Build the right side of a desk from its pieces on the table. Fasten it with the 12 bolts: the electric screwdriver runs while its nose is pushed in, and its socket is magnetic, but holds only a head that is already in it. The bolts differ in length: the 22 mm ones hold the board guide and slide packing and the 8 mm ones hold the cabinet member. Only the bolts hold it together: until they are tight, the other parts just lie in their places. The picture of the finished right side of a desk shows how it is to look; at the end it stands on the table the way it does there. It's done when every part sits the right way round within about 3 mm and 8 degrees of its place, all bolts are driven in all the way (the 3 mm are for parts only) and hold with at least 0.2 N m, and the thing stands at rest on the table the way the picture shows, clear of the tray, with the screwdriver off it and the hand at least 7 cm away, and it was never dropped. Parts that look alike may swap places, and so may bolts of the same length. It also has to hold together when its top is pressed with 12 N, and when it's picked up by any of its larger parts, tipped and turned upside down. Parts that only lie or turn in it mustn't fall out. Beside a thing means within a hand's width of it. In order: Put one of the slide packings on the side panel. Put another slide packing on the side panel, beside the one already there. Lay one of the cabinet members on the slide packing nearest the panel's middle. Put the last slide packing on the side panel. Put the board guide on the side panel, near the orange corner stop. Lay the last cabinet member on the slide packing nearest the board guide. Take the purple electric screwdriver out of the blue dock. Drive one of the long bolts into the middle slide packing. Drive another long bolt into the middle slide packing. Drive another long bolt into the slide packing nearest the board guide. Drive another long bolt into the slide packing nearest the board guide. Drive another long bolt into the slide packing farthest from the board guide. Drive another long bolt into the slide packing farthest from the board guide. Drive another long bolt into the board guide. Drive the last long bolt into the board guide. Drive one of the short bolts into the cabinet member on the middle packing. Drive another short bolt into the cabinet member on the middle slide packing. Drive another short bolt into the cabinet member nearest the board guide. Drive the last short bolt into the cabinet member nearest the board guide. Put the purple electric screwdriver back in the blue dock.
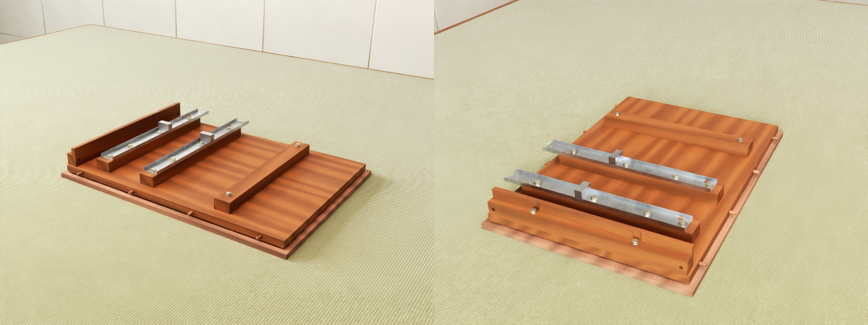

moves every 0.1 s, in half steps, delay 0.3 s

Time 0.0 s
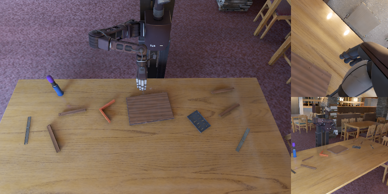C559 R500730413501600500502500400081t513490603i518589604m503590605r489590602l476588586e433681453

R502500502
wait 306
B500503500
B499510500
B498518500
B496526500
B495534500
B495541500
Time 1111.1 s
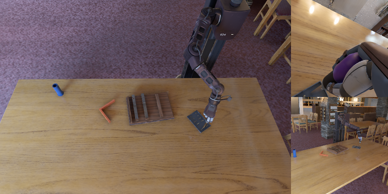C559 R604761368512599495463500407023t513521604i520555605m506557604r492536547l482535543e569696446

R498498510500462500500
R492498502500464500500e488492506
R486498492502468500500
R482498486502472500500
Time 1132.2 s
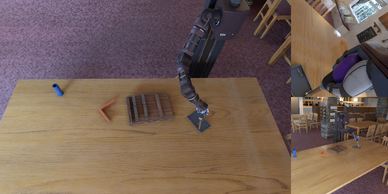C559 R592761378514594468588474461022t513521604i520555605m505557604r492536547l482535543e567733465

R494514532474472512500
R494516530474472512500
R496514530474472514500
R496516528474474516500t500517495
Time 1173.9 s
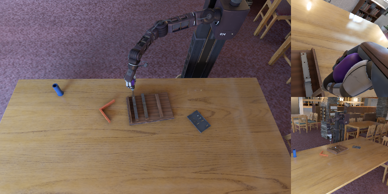C559 R481746420513599492445501417022t513521605i520554605m505557605r492536547l482535543e528696497

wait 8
Rt499516495
hold
hold
Rt501516496i499495499
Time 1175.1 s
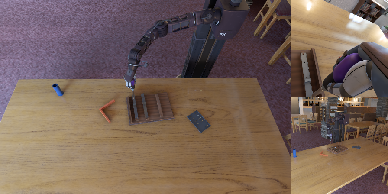C559 R481746420513599492445501417022t513521605i520554605m505557605r492536547l482535543e528696497

hold
hold
Rt501517495
hold
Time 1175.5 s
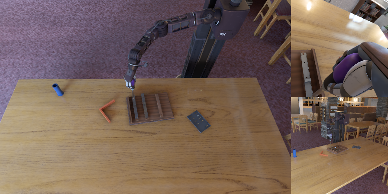C559 R481746420513599492445501417022t512521604i519554605m505557605r492536547l482535543e528696497

hold
hold
hold
hold
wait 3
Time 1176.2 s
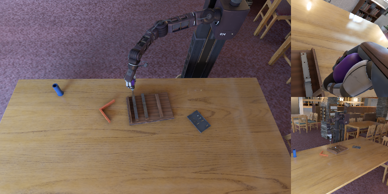C559 R481746420513599492445501417022t512521604i519554605m505557605r492536547l482535543e528696497

hold
hold
hold
hold
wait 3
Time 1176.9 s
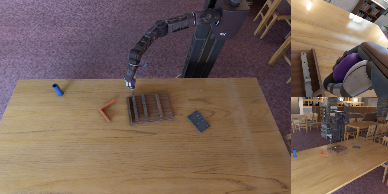C559 R481746420513599492445501417022t512521604i519554605m505557605r492536547l482535543e528696497

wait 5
Rt502516495
hold
Ri499494498
hold
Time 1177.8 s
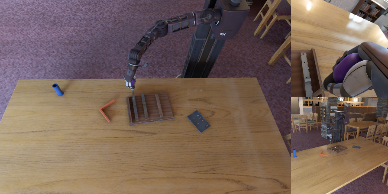C559 R481746420513599492445501417022t512521604i519554605m505557605r492536547l482535543e528696497

Rt500516495
hold
hold
hold
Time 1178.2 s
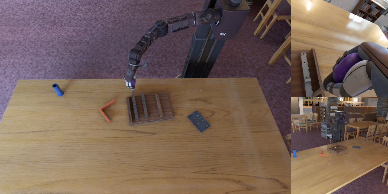C559 R481746420513599492445501417022t513521604i519554605m505557604r492536547l482535543e528696497

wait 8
Rt500516496
hold
hold
hold
hold
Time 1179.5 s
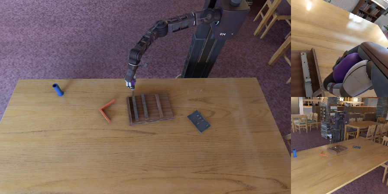C559 R481746420513599492445501417022t512521604i519554605m505557604r492536547l482535543e528696497

hold
hold
hold
hold
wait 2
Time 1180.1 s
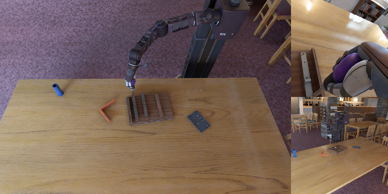C559 R481746420513599492445501417022t512521604i519554605m505557604r492536547l482535543e528696497

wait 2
Rm500490495
hold
Ri499495499
Rt501517495m500490496
hold
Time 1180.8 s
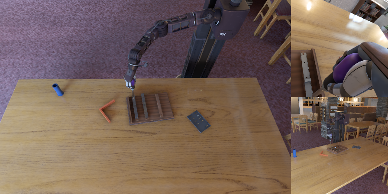C559 R481746420513599492445501417022t512521604i519554605m505557604r492536547l482535543e528696497

hold
hold
hold
R504498502
R506502504
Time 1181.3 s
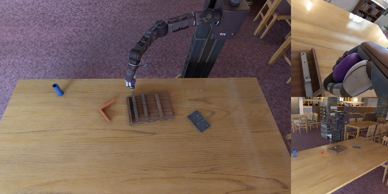C559 R481746420513599492445501417022t512521604i519554605m505557604r492536547l482535543e528696497

R508506504
R508506504
R506504504
R502502502
R502502500
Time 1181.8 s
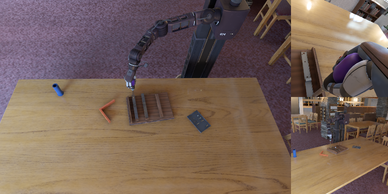C559 R482747420513599492445501417022t512521604i519554605m505557604r492536547l482535543e528696498

R502502500
R502502500
R502500502
R502500502
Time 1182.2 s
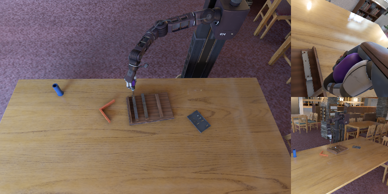C559 R482749420514599492445501417022t512521604i519554605m505557604r492536547l482535543e528696498

R502500502
R502500500
R502502500
R502504502
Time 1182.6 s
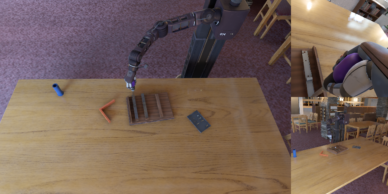C559 R481749420513599492445501417022t512521604i519554605m505557604r492536547l482535543e528697497

R504496502
Ri500494498
hold
hold
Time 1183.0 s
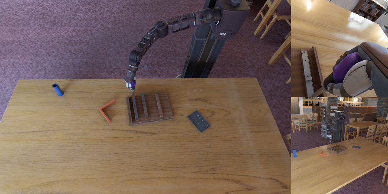C559 R481750420513599492445501417022t512521604i519554605m505557604r492536547l482535543e528697497

hold
hold
hold
hold
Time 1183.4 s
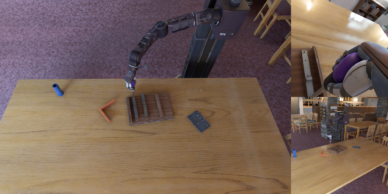C559 R481750420513599492445501417022t512521604i520554605m505557604r492536547l482535543e528697497

hold
hold
hold
hold
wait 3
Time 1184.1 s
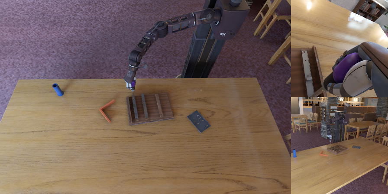C559 R481749420513599492445501417022t512521604i520554605m505557604r492536547l482535543e528697497

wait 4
Rm500491496
hold
Rt502517495
hold
hold
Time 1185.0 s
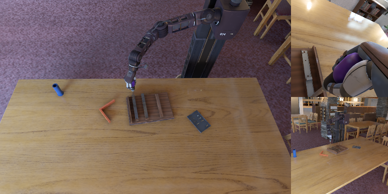C559 R481749420513599492445501417022t512521604i520554605m505557604r492536547l482535543e528697497

hold
hold
hold
hold
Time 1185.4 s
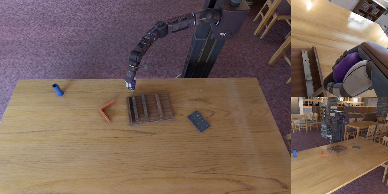C559 R481750420513599492445501417022t513521604i520554605m505557604r492536547l482535543e528697497

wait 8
R504494502
hold
R506496504
Rt500516495
R504500504
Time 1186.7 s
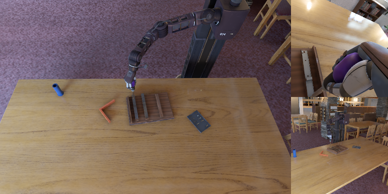C559 R481749420513599492445501417022t513521604i520554605m505557604r492536547l482535543e528697497

R502500502m499491497
R504502502
R504496502
Rt501516496
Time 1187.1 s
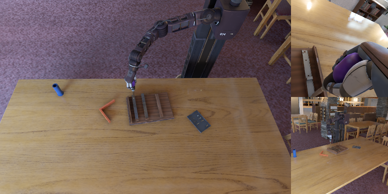C559 R482750420513599492445501417022t513521604i520554605m505557604r492536547l482535543e528697498

hold
hold
hold
hold
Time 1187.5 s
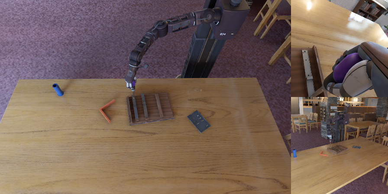C559 R482750420513599492445501417022t513521604i520554605m504557604r492536547l482535543e528696498

hold
hold
hold
hold
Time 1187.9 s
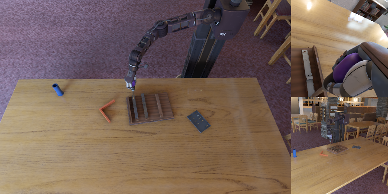C559 R482750420513599492445501417022t513521604i520554605m504557604r492536547l482535543e528696498

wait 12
Rt500516495
hold
hold
hold
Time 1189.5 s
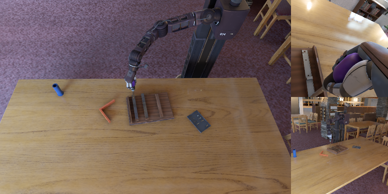C559 R482750420513599492445501417022t513521604i520554605m504557604r492536547l482535543e528696498

hold
Ri498494498
Rm501491497
hold
hold
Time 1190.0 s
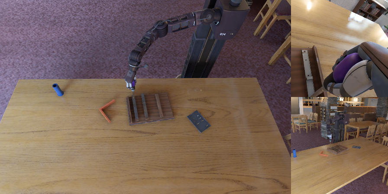C559 R482750420513599492445501417022t512521604i520554605m504557604r492536547l482535543e528696498

hold
hold
hold
R504494500
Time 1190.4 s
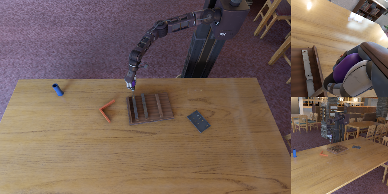C559 R482750420513599492445501417022t512521604i519554605m506557604r492536547l482535543e528696498

hold
R504496500
R504498502
R504500502
R504502502t501517495
R504504502
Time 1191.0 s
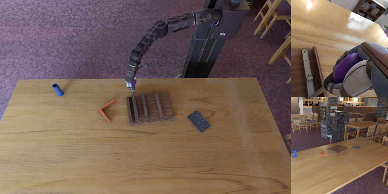C559 R482749420514599492445501417022t512521604i519554605m506557604r492536547l482535543e528696498

R502504502
R502506502
R504506502
R504508502
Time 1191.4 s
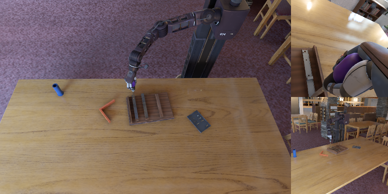C559 R482751420513599492445501417022t512521604i519554605m506557604r492536547l482535543e528697498

R504508502
R504508502
R504506502t502516495
R504496502i500494498
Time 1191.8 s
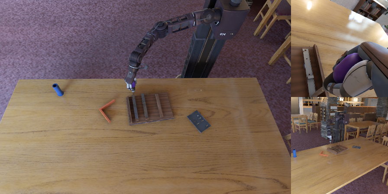C559 R482753420513599492445501417022t512521604i519554605m506557604r492536547l482535543e528698497

hold
R502496500t501516496
hold
hold
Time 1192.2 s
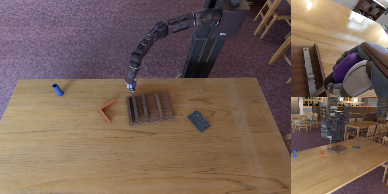C559 R482753420513599492445501417022t513521604i520554605m506557604r492536547l482535543e528698497

hold
hold
Rt502517495m499490496
hold
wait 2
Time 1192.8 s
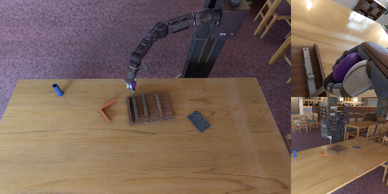C559 R482753420513599492445501417022t513521604i520554604m506557604r492536547l482535543e528698497

hold
hold
hold
hold
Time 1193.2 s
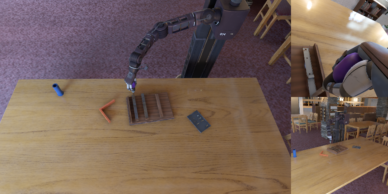C559 R482753420513599492445501417022t513521604i520554605m505557604r492536547l482535543e528698497

hold
hold
hold
Rt501516495
hold
hold
hold
hold
Rt500516496
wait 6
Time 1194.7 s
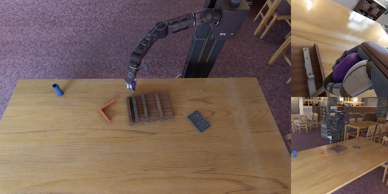C559 R482753420513599492445501417022t513521604i520554604m505557604r492536547l482535543e528698497

hold
hold
hold
hold
Rt501517495
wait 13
